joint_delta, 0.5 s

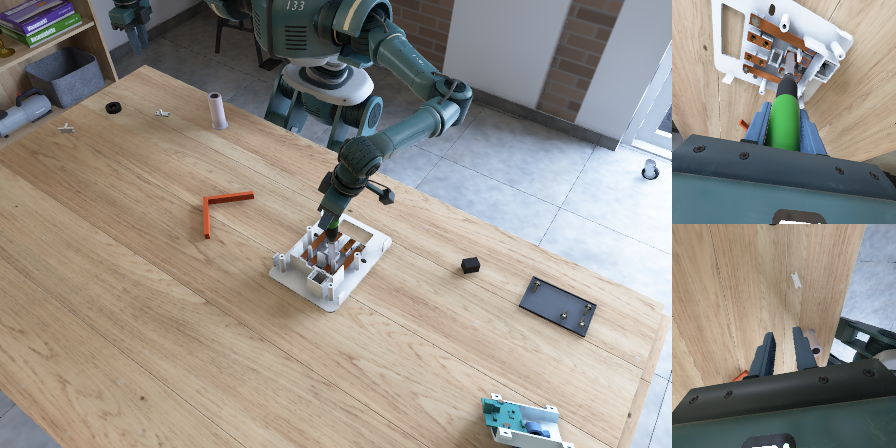R joints 115 76 -92 125 -72 104 127, 328 -311 266, -1 1 -100, -97 -26 0, 24. L joints 77 70 -70 82 -77 91 111, 478 411 179, 5 -33 -94, 99 17 0, 34. Torso joints 340. Base. Camera 1104 867 1027, -55 -38 -75, -57 82 0

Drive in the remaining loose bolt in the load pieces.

R501502501501500501499500 L518498509503502526512466 B500500500
